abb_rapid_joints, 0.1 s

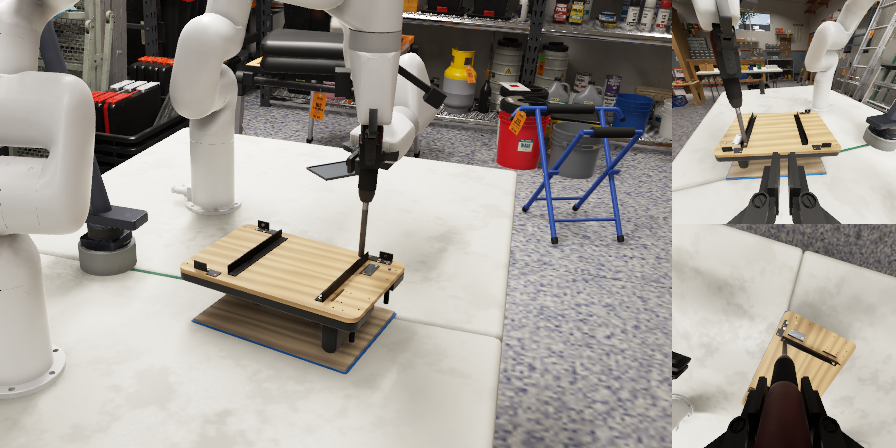R joints -75 -28 97 97 29 79 3, 472 -8 288, 2 2 -100, 25 -97 -1, 33. L joints -1 14 -11 129 64 98 -148, 420 172 203, -26 -95 -18, -97 26 0, 8. Camera 670 -1010 610, -22 89 -40, 96 26 5
T_ROB_R: MoveAbsJ [-75.0,-28.0,97.2,97.3,28.8,78.5,3.1], vmax, fine, tool0;
T_ROB_R: g_MoveTo 33.4;
T_ROB_L: MoveAbsJ [-0.8,14.1,-10.9,129.4,63.9,98.4,-148.5], vmax, fine, tool0;
T_ROB_L: g_MoveTo 8.0;

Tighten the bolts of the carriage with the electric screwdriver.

T_ROB_R: MoveAbsJ [-74.9,-27.8,96.9,96.6,28.5,79.3,3.4], vmax, fine, tool0;
T_ROB_R: g_MoveTo 0.0;
T_ROB_L: g_MoveTo 9.0;
